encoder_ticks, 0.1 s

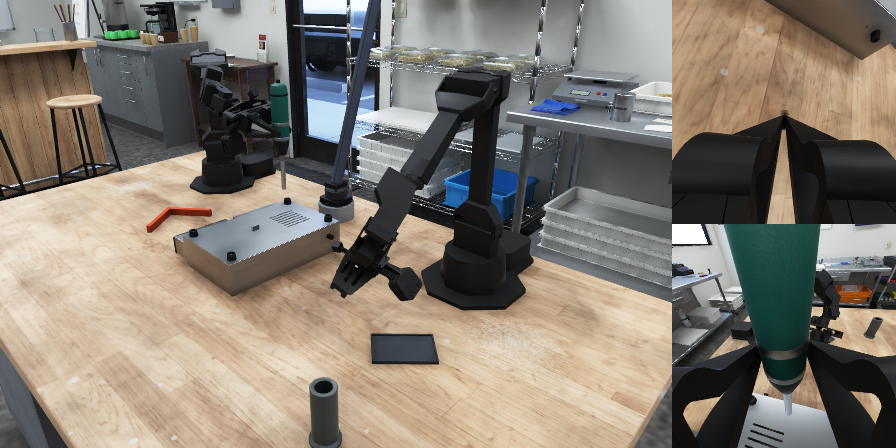R joints 57 18 77 69 47 101, 255 94 307, -22 92 -32, 97 24 0, 37. L joints 4 2 132 40 64 84, 304 336 56, -20 -57 -80, -93 -13 33, 2. Camera 943 953 587, -64 -65 -41, -71 71 -2
2701,2250,2922,2830,2586,3202,37,2091,2068,3550,2504,2779,3000,2

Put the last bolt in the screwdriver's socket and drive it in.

2727,2247,2917,2824,2571,3214,27,2140,2106,3525,2582,2827,2926,0
